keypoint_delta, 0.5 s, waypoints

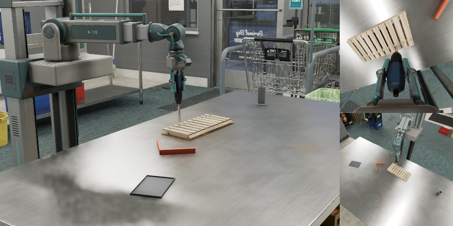R 28 388 1938, 4 100 3, -86 5 -50, 30. Base. Camera 578, 0 25 97, 100 1 0

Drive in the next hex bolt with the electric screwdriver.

R506502504485502489502498499
